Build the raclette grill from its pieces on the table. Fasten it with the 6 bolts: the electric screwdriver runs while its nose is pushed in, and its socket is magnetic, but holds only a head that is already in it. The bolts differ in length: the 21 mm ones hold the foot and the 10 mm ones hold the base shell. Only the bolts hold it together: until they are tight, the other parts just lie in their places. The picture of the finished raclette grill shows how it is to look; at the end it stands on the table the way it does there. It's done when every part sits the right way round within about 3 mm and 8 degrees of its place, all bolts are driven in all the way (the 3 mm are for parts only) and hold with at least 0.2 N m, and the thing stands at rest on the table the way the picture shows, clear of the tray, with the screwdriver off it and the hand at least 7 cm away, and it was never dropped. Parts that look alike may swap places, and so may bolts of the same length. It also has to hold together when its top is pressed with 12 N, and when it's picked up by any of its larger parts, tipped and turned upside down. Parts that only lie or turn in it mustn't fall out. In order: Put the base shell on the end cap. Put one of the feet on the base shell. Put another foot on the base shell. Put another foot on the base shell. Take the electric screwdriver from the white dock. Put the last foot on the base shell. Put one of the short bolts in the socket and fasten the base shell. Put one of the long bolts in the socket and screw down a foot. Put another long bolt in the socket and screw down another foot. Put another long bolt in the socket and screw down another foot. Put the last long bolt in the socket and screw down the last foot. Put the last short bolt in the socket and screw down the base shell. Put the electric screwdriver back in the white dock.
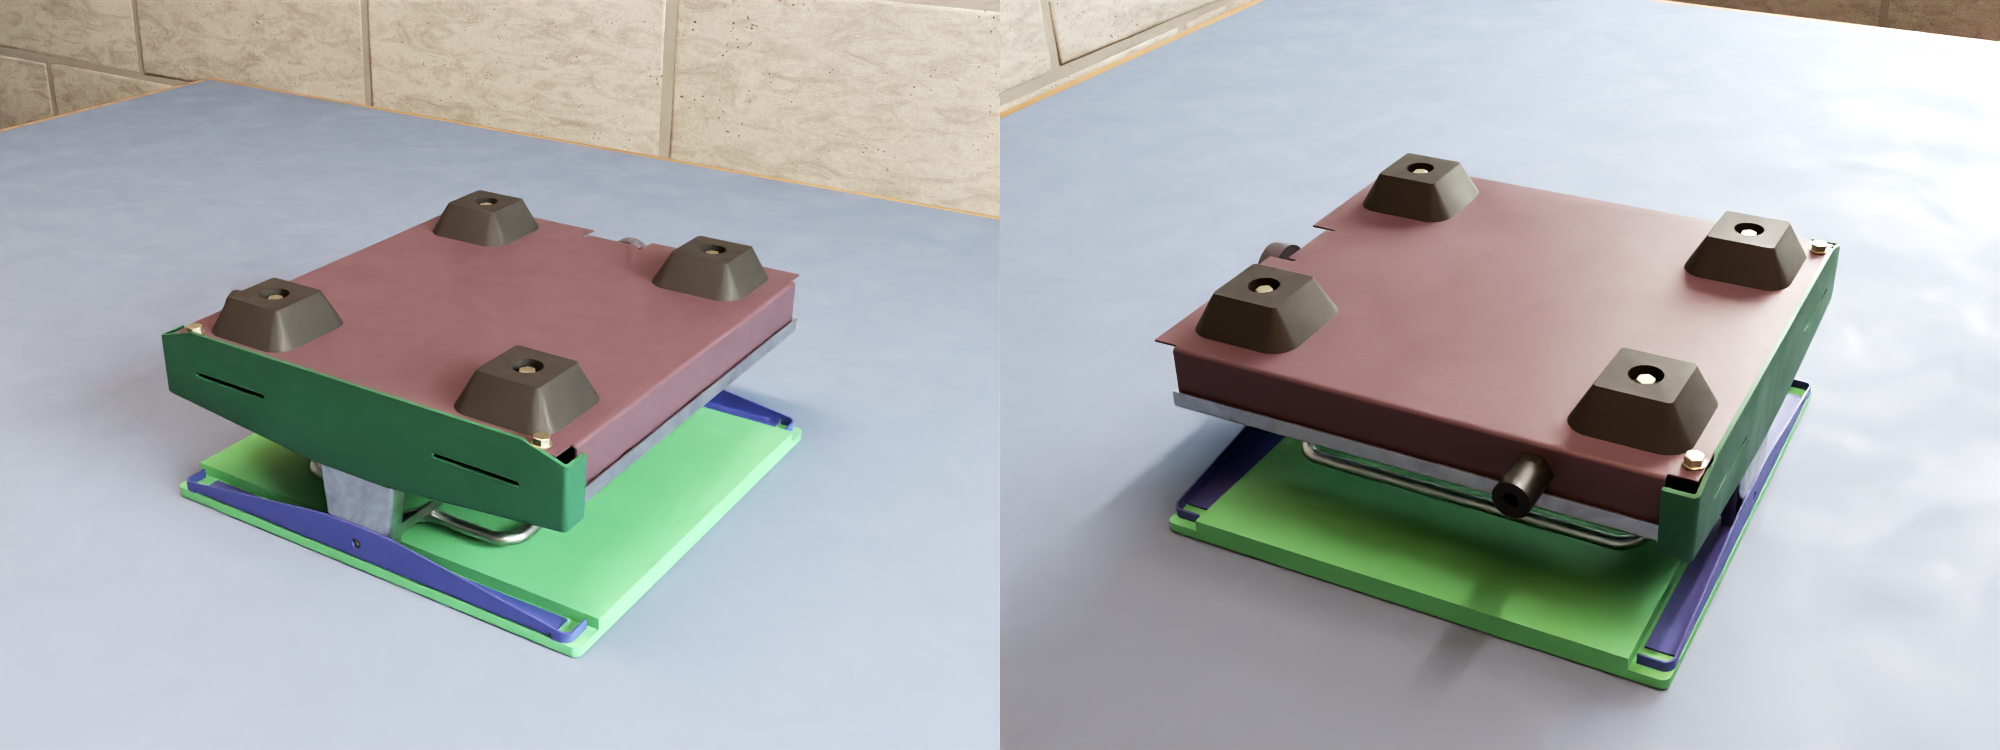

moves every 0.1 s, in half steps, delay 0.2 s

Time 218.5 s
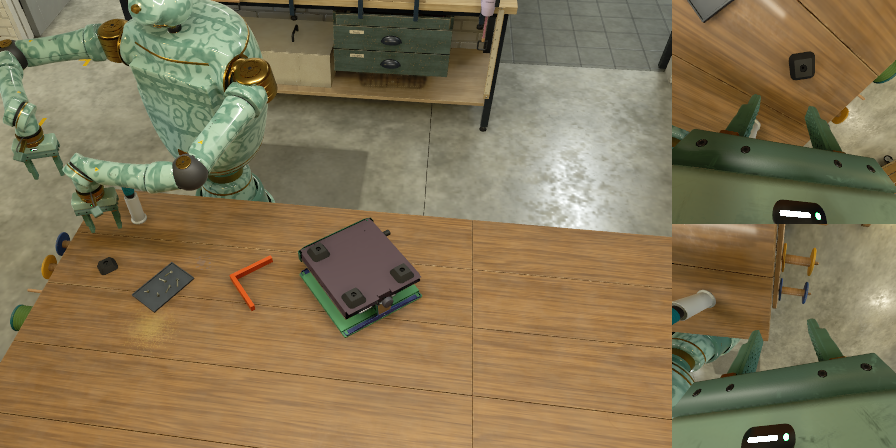C546 R280795587498600500402498480062e252736655 L325813551499600502402499480062e397752541

L500500502
hold
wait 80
L502484502500512500500
L502466504500526500500
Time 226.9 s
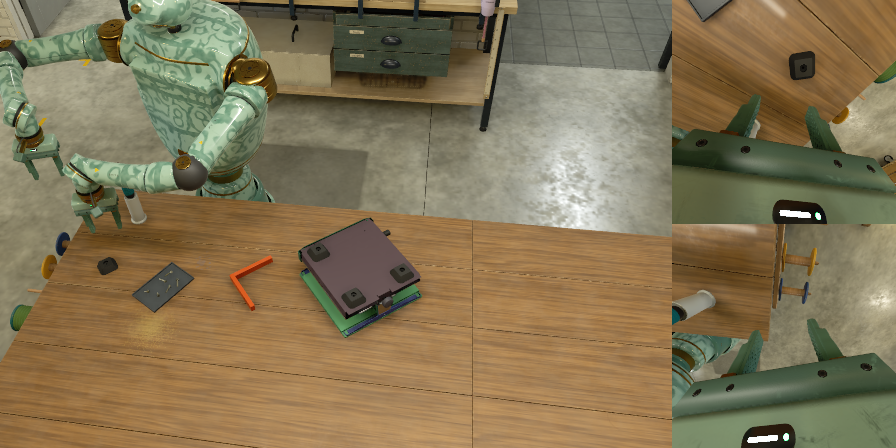C546 R280796586498600500402499480062e252736654 L325814551499600502402500480062e397753541

L503438508500548500500
L505414514500568500500
L501396514500582500500
L497394514500584498500
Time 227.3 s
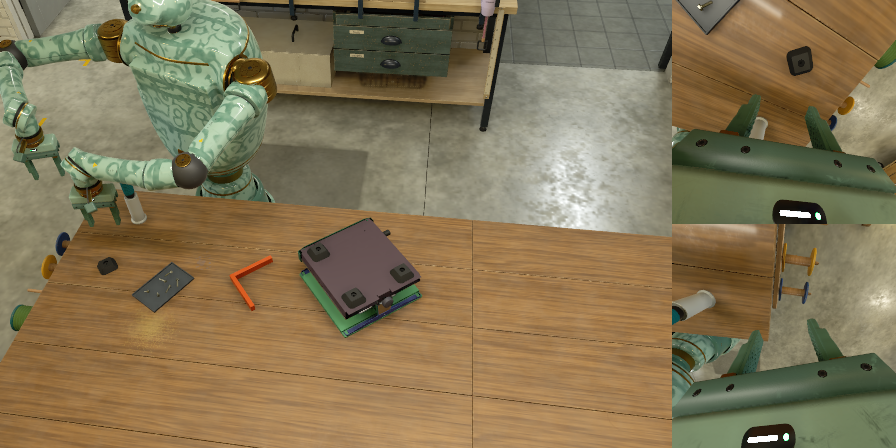C546 R280796586498600500402499480062e252736654 L325807552499600502400499499062e397749540

L499400520500584498500
L504408528500584498500
L509426545500584498500
L515446567500586500500e486484507
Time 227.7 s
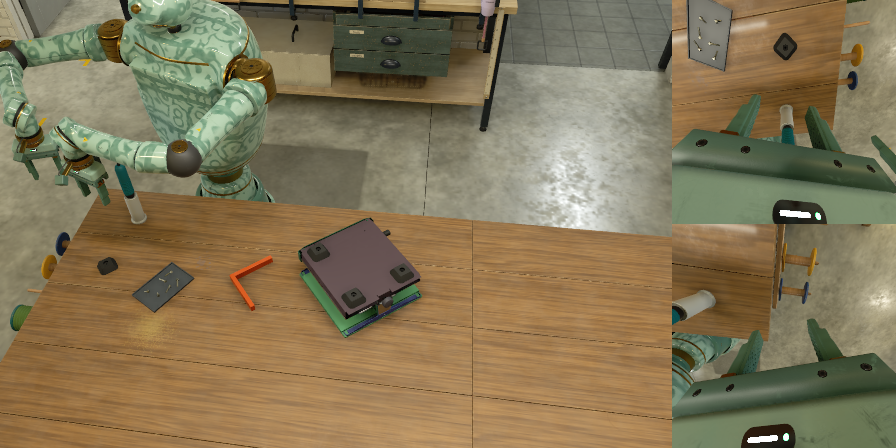C546 R280796586498600500402499480062e252736654 L325785555500600501417500556062e396738539

L519468587500586500500
L521486599500584498500e475510516
L519504597500578498500
L516522585500568498500
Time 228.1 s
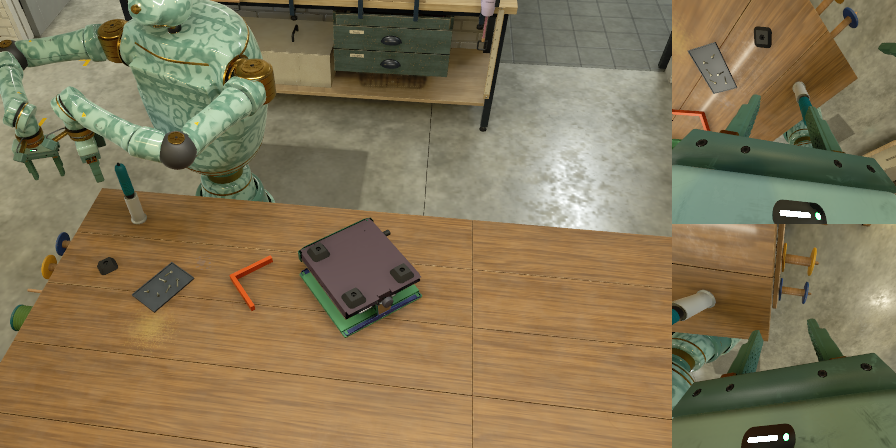C546 R280796586498600500402499480062e252736654 L328773568500600500466500594062e393733540

L510530555500544498500
L504530524e493536511
L500520506502502500500
hold
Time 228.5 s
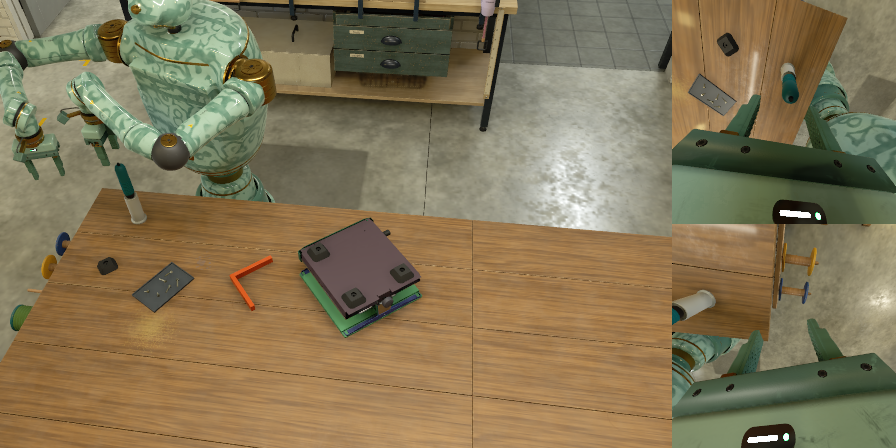C546 R280796587498600500402499480062e252736654 L331777584501600499513501599062e388738544

hold
hold
hold
hold
hold
